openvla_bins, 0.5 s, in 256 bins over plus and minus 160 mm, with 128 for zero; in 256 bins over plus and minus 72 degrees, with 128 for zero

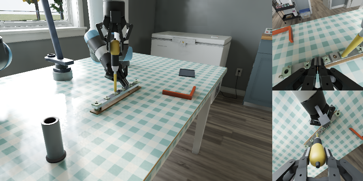R -80 -170 689, -2 92 38, 98 -6 20, 36. L -54 -37 822, 57 80 -22, -72 35 -60, 2. Camera 342, 3 -92 -39

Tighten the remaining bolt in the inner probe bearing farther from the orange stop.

128 130 129 128 128 128 73 128 128 128 128 128 128 18
